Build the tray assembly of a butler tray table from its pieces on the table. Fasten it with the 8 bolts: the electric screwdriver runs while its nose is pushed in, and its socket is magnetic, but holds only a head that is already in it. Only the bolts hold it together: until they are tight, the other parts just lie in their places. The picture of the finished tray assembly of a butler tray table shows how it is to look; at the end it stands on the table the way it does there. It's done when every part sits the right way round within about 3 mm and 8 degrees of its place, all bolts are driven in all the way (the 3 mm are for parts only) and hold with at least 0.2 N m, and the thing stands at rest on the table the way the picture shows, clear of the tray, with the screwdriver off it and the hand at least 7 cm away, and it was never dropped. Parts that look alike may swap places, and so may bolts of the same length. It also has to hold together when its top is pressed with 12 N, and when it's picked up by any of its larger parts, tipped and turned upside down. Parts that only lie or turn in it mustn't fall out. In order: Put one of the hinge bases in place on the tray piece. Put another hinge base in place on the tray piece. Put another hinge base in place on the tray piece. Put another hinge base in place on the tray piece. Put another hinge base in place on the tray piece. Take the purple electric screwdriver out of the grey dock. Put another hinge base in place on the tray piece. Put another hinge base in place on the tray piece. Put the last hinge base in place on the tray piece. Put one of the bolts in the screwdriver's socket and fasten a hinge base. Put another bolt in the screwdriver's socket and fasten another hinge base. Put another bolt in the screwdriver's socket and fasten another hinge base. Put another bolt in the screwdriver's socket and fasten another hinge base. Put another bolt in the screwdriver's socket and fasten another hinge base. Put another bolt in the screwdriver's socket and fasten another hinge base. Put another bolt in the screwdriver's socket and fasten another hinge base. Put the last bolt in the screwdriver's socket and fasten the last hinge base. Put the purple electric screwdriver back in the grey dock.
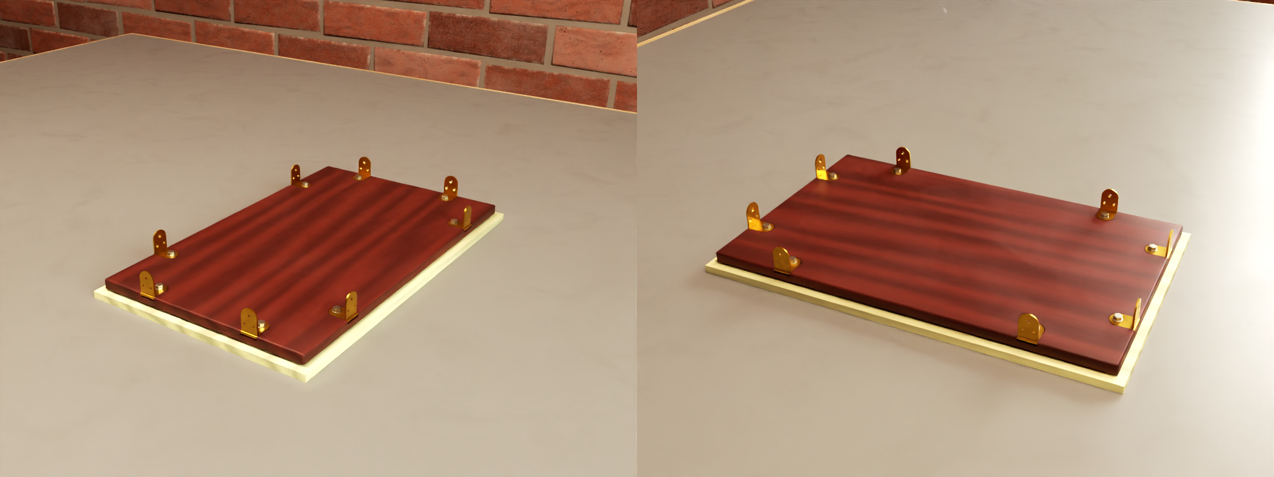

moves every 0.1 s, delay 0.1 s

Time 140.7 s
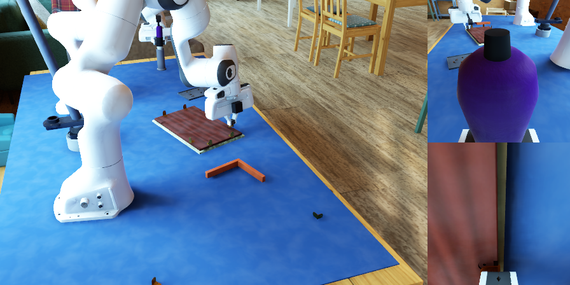C529 R514683611509599489580499560000e460550552 L431655783514528405401496484032e380570751

hold
R498501501501500501500
R499500501502500502500
R500501500503500503500
R499501500504500503500
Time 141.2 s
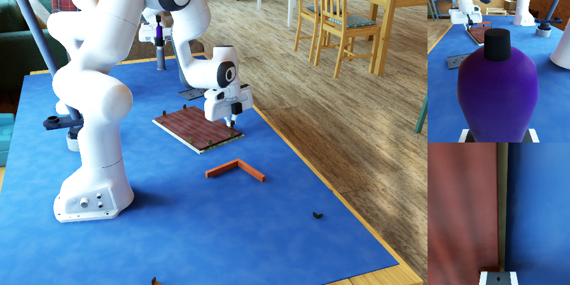C529 R513684612508599491581499559000e460550552 L431655783514528405401496484032e380570751

R499500499505500503500
R499500499504500503500
R500500499502500502500
hold
hold
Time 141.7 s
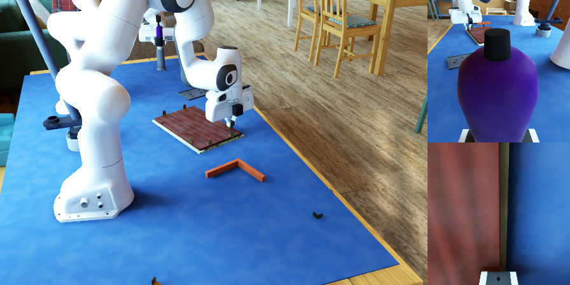C529 R513684611503600498581499559000e463550549 L431655783514528405401496484032e380570752

hold
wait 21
R500500500500500500514
R500500500500500500509
hold
hold
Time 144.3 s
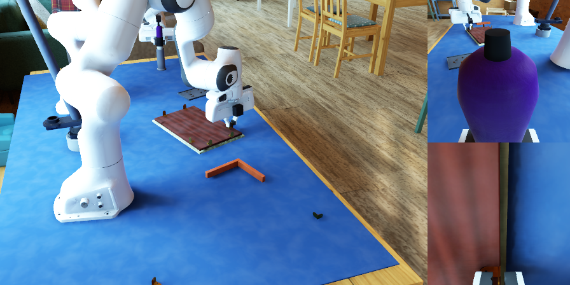C529 R513684611503600498581499559010e463550549 L431655783514528405401496484032e380570751

hold
R500497500
R500492500
R502482496
R504474490
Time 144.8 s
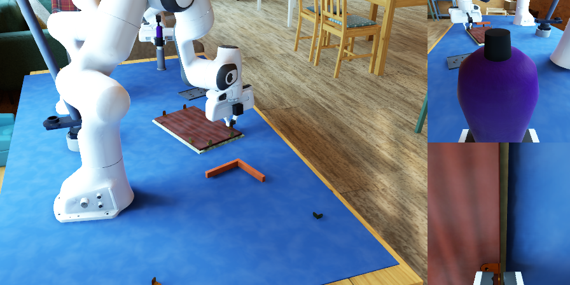C529 R513682611503600498581499559009e463549548 L431655783514528405401496484032e380570751

R510473477500501500500
R516477463500501501500
R521486453500502501500
R521493451
R520499449500502501500
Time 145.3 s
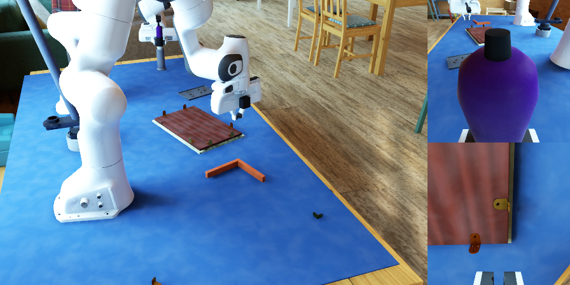C529 R520670597503600498581499558009e459540537 L431655783514528405401496484032e380570752

R521501449
R522503449500502501500
R522502449
R521502449500502500500
R520502450500502500500
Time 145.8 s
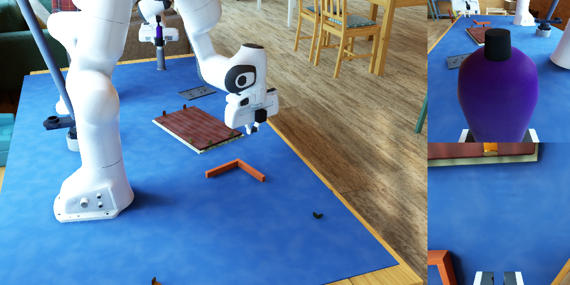C529 R529671572502600499583499556009e461538527 L431655783514528405401496484032e380570751

R520503451
R521502451500502500500
R521503450
R521502448500502501500
R521503448500502501500
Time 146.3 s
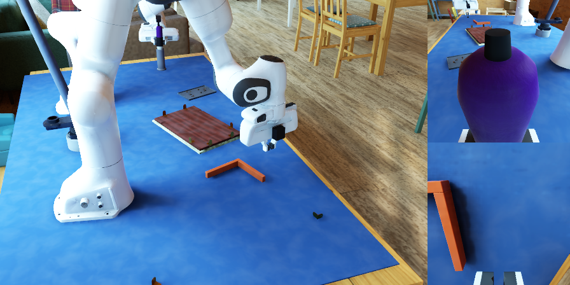C529 R541672542501600499584499554009e465538518 L431655783514528405401496484032e380570751

R522502448500502500500e509505487
R520502448500502500500
R521500449
R521500450500502500500
R521501451500502500500
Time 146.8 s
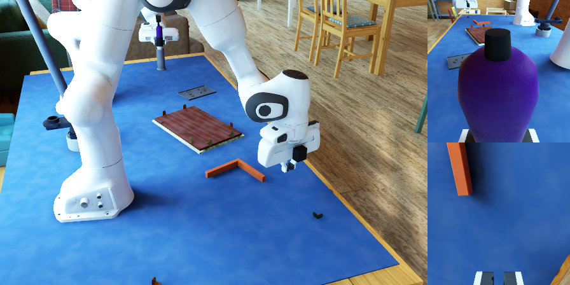C529 R551673517500600500586500552009e470541509 L431655783514528405401496484032e380570751

R521502451500502500500
R519504452
R515510459500501500500
R511516468
R507519480500501500500
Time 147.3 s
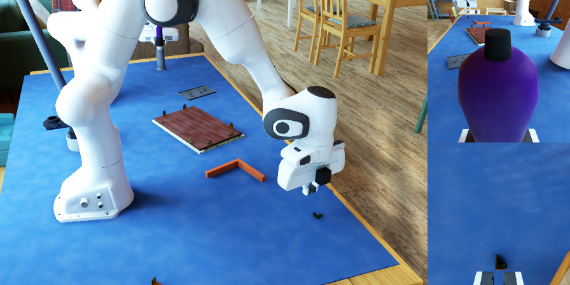C529 R562674491500600500587500549009e476547500 L431655783514528405401496484032e380570752

R503517490
R501512499
R500506500
R500502500
hold
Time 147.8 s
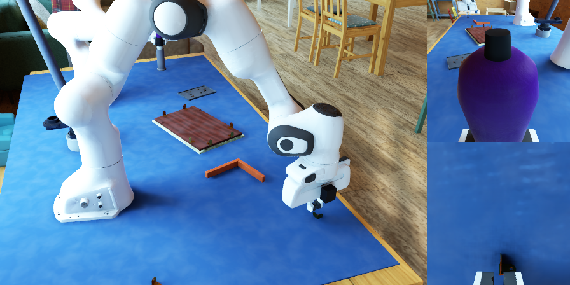C529 R564683483499600500587501549009e481552497 L431655783514528405401496484032e380570751

hold
hold
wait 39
R500502501500501500500
R500506501
R500508501500501500500
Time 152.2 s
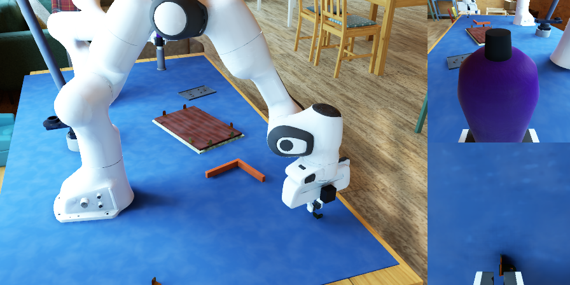C529 R564683483500600500588500548009e481553497 L431655783514528405401496484032e380570751

R500508500
R501506499
R501505498
R502502497
R502502497
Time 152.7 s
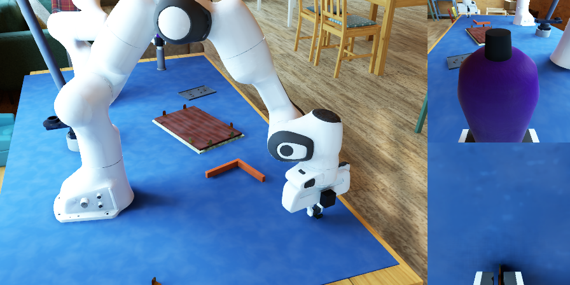C529 R564686483500600500588500547009e483555497 L431655783514528405401496484032e380570751

R503501496
R503501496
R503500496
R502500496
R502500495
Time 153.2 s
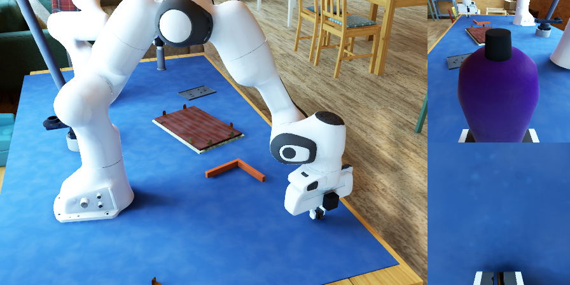C529 R566687481499600500588500547009e484556496 L431655783514528405401496484032e380570751

R503500495
R502500496
R502500497
R501500497
hold
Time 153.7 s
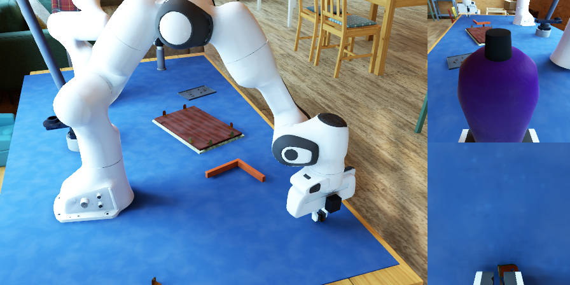C529 R567687479500600500588500547009e484557495 L431655783514528405401496484032e380570751

hold
R500500501500500500491
hold
R500500500
hold
